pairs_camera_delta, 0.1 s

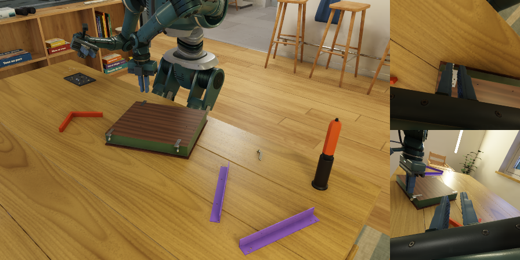R -446 -323 1386, 48 46 -75, -76 -21 -62, 20. L -208 -170 1356, 1 84 54, 96 14 -23, 10. Base. Camera 661, 0 -85 -52

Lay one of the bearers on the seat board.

R: position x=+0 y=+0 z=+0 | L: position x=+0 y=-8 z=-5 rotation rx=+0.0 ry=+0.0 rz=-0.2 | base forward=+0 left=+0 turn_left=+0.0
